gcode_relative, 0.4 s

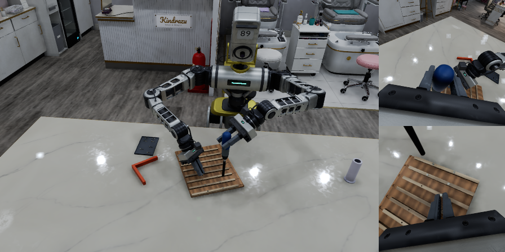R 558 -141 52, 28 49 -83, 87 -49 1, 6. L 600 -56 259, 42 -74 -53, -87 -49 0, 34. Base. Camera 1492 -57 940, -82 -12 -57, -15 99 0

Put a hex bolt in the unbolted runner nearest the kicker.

T1 G91 G1 X0.3 Y1.7 Z-7.0 A0.8 B0.3 C-0.1 S0.0
T2 G91 G1 X0.0 Y0.0 Z0.0 A0.0 B0.0 C0.0 S0.3
